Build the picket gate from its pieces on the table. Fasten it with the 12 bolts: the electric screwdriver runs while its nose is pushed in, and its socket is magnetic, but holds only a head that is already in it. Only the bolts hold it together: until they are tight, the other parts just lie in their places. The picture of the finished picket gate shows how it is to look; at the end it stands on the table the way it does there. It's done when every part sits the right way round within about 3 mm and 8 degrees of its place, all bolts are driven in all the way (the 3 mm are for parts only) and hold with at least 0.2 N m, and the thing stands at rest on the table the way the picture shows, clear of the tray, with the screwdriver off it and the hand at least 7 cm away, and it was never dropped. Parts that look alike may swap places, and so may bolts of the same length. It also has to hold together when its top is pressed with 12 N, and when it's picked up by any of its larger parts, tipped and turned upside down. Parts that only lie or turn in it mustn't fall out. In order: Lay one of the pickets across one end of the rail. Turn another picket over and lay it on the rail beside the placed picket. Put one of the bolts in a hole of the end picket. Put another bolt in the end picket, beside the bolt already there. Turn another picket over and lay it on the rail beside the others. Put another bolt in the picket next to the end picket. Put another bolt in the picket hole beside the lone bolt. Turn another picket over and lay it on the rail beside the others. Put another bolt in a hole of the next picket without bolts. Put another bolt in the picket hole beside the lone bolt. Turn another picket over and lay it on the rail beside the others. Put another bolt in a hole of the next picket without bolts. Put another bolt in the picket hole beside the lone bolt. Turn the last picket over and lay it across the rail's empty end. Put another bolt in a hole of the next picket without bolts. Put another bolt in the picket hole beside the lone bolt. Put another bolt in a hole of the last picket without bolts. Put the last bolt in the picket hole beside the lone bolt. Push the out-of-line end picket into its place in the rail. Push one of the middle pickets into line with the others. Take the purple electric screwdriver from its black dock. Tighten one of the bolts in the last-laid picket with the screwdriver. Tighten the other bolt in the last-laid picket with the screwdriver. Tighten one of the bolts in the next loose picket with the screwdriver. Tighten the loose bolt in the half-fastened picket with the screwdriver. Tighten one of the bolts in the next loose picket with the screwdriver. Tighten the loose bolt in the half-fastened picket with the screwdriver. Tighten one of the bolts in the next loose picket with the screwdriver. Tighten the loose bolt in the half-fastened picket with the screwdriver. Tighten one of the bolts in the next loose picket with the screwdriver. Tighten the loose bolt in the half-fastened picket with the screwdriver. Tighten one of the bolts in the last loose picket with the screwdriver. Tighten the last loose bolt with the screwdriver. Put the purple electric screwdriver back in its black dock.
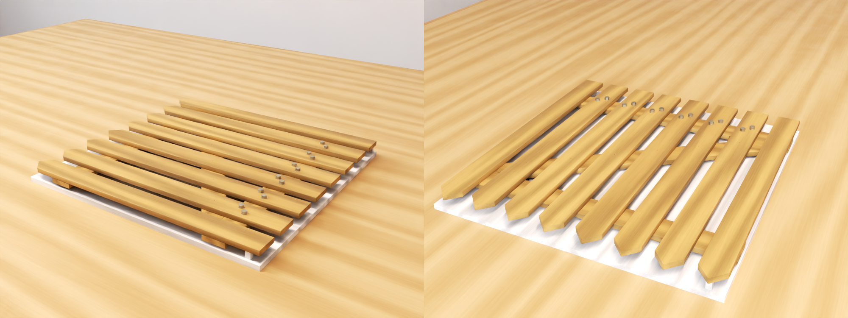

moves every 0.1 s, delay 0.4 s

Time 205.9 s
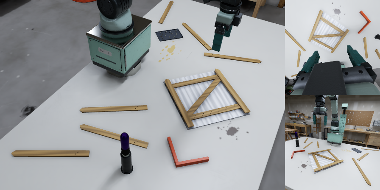C546 R570650462500600500448500415094e505564505

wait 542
R500498500
R500495500
R500490500
R500484500
R500483502500498500500
R501485505500495500460
R502494511500489500460
R504504517500482500460
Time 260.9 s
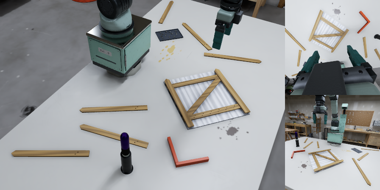C546 R570647462500600500448500415094e505564505

R505515524500475500470
R505523528500471500500
R505527530500469500500
R506528532500468500500
R507527531500468500500
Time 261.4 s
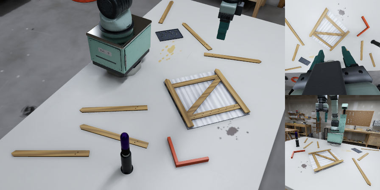C546 R571644468501600500466500406054e503562507

R507527531500468500500
R506528530500468500500
R505530530500468500500
R504529530500469500500
R505529532500468500500
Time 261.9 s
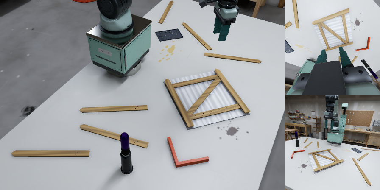C546 R574659486500600500528500404044e506563509

R505527530500469500500
R505527530500468500500
R504527530500468500500
R505527530501468500500
R506527531501468500500
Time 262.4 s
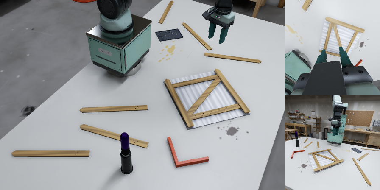C546 R577675502500600500577500436044e512567509

R507526531500468500500
R506526530500469499500
R506527529500469499500
R506530530500468500500
R507530531500468500500
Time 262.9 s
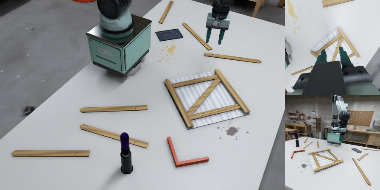C546 R579688516500600500599500484044e520572508

R506530532500468500500
R506529532500468500500
R506528530500468500500
R506528530500468500500
R507527530501469499500
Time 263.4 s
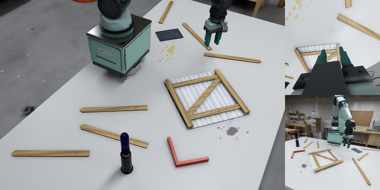C546 R583703533500600500591500541044e532582510

R507528530501469499500
R506528526500472500500
R505528523500476500500
R504525516500483500500
R502522510500489499500
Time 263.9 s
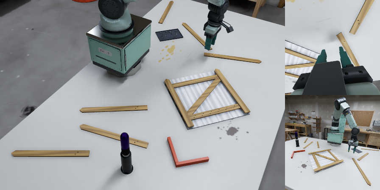C546 R586718549500600501553499585044e544595515

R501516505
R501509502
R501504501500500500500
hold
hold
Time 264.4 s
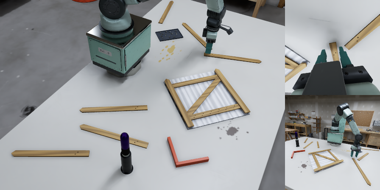C546 R588732558500600500522500598044e552609521

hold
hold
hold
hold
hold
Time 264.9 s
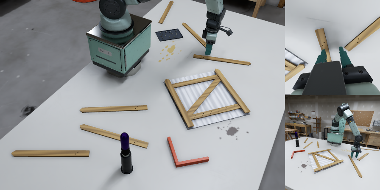C546 R588733558500600500521500598044e553610522

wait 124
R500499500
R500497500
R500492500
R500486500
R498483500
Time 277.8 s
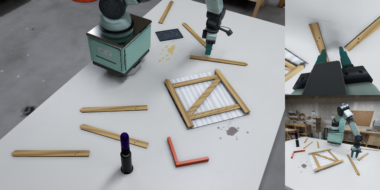C546 R588733558500600500522500598044e553610522

R495482499
R489485497
R481490495
R474497493
R469503491500499500500
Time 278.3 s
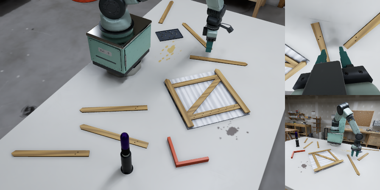C546 R588726558500600500522500598044e550605520

R467509490
R470512492
R478514494
R487516496
R494514498
